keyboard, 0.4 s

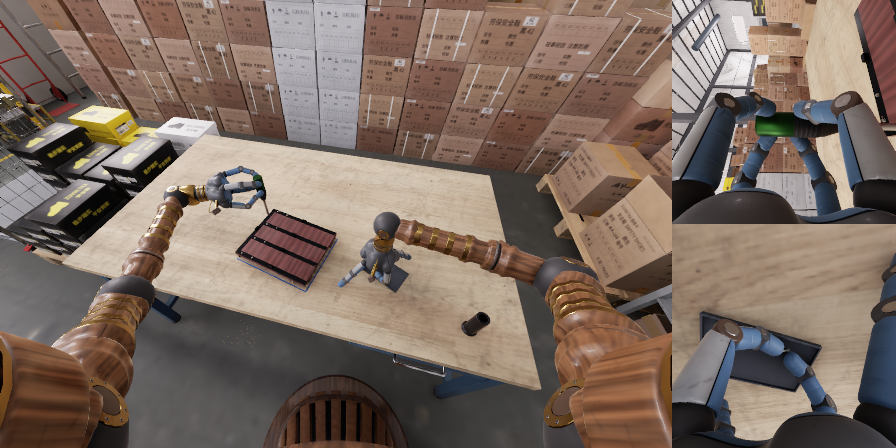R 151 832 451, 0 100 0, -39 0 92, 8, tips 0 -14 162, 144 0 160, 0 14 162, -146 0 158. L -293 612 699, 97 1 25, 18 68 -71, 38, tips 0 30 176, 30 2 177, -1 -27 176, -28 -2 176. Base. Head 0 50. Camera 835, 0 77 64, 100 0 0

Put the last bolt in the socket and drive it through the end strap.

R> x8 thumb 0 6 0 index -2 0 2 middle 0 -5 0 L> x14 thumb 0 0 1
